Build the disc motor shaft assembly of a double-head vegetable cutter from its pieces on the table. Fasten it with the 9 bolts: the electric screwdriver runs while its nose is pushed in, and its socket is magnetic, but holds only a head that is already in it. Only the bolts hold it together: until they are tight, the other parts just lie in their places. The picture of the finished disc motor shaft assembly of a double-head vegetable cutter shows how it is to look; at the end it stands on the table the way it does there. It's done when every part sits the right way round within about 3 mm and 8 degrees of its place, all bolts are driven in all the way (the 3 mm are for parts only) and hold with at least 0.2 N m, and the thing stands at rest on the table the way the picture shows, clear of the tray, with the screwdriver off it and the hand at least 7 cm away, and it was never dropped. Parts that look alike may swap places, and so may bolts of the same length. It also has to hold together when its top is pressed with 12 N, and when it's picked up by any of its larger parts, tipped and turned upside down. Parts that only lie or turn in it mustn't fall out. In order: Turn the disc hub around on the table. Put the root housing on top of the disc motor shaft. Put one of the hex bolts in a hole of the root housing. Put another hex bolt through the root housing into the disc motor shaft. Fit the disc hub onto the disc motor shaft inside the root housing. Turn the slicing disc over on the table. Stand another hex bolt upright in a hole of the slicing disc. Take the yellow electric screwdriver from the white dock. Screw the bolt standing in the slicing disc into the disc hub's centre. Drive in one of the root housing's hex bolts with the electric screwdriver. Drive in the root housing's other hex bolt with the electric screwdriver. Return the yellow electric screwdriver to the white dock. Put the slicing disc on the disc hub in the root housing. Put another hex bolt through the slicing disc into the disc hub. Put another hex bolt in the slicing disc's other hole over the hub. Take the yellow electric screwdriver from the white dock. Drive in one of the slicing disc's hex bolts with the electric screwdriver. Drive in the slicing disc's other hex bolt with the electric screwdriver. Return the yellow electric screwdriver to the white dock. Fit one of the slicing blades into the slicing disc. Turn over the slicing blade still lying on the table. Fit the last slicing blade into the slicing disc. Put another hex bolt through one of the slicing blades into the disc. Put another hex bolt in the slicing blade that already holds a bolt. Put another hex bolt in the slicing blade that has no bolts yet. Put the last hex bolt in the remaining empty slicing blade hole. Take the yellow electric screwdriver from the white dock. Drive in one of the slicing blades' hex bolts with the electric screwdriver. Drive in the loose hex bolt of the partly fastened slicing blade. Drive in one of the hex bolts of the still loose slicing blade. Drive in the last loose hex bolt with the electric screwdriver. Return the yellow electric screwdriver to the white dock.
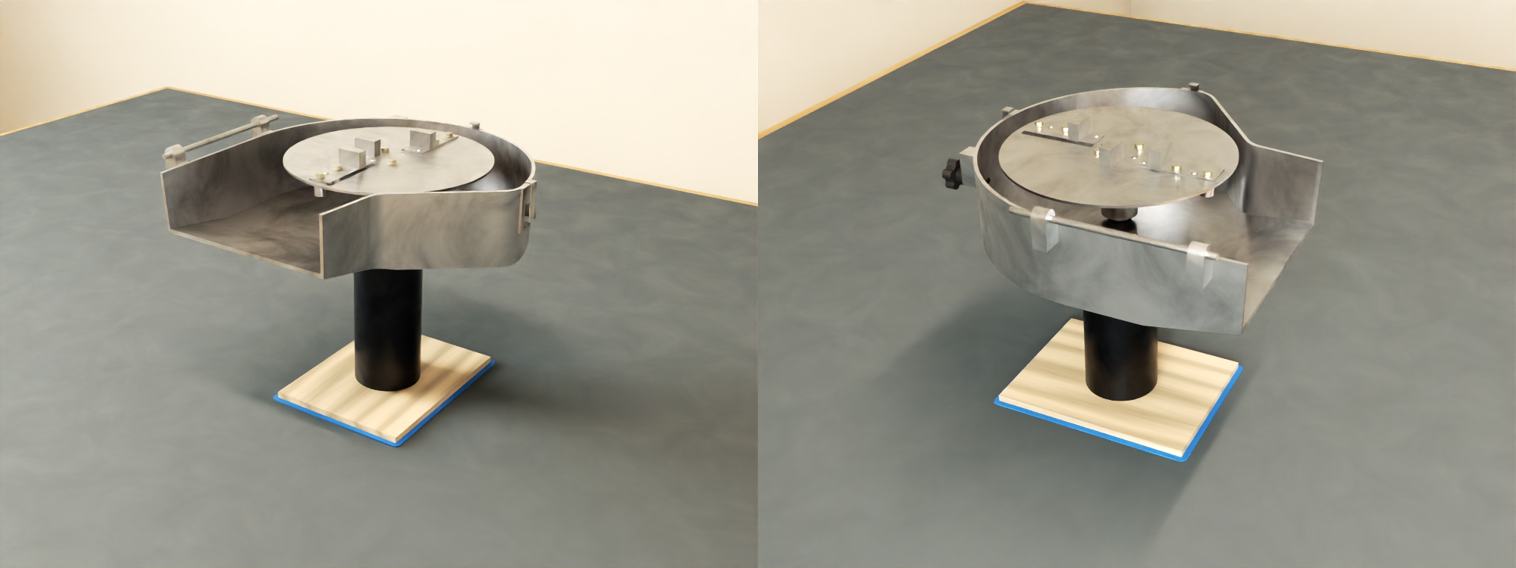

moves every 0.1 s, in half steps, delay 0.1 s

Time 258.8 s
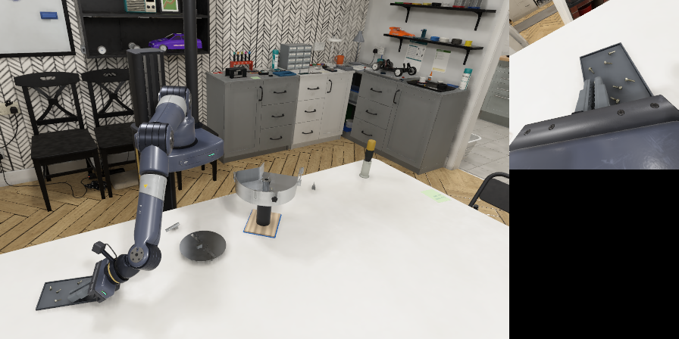C528 R382691414415550483479499598006e428601484

R501468504496504499500
R515454513492510494500
R533448527488516490500
R553454543480526486500
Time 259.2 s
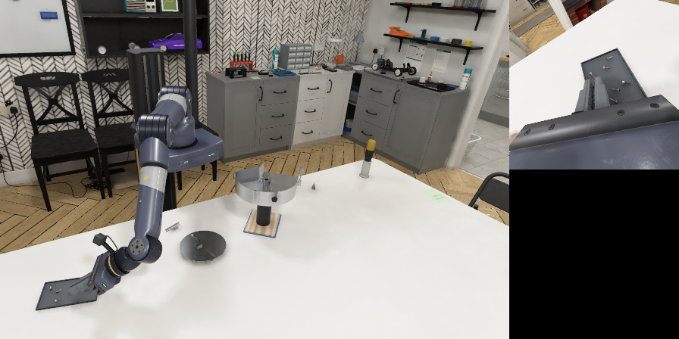C528 R384684416416552485485504599006e429595484

R570462558473538479500
R580472566468546475500
R585480569465552471500
R583488567462554470500
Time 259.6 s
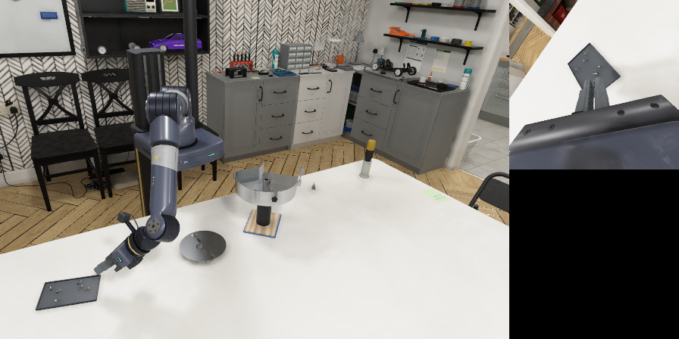C528 R400677428422563495515526595006e436579487

R578492562460554470500
R577494561460554470500
R579496558460554470500
R578498556460556468500
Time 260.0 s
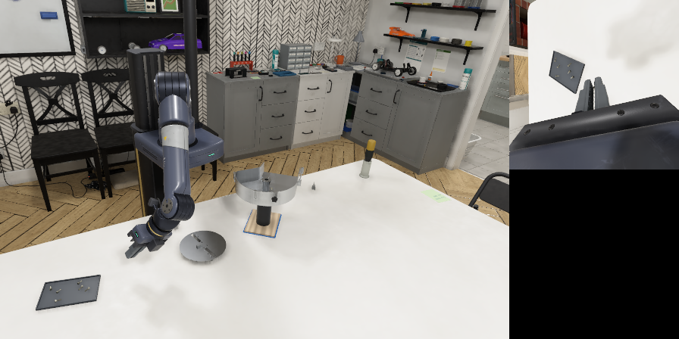C528 R417675442438578502557543570006e441565492

R576500555460556468500
R575500553462554470500
R577498552460554468500
R579496552460554468500
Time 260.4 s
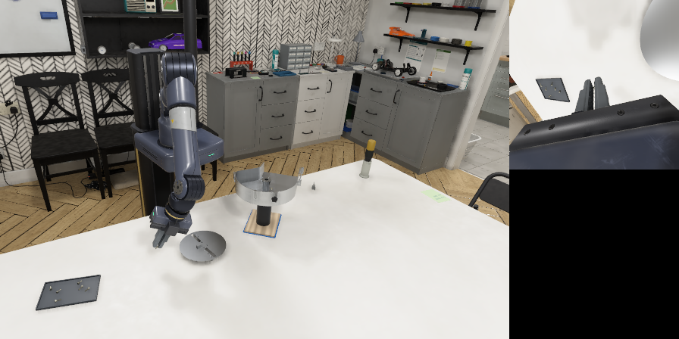C528 R434675453458591498587541527006e445553499

R582498553460552470500
R579504552463548471500
R577508552465546473500
R569512550472538478500
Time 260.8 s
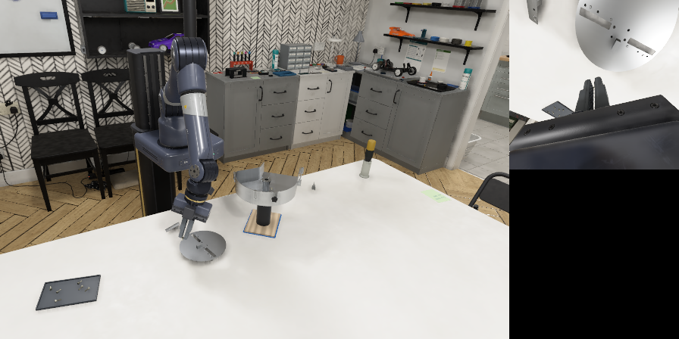C528 R451675465475595483596522482006e451544507

R566516547477532481500
R555524537480526484500
R541536528485520489500
R522540516492512494500
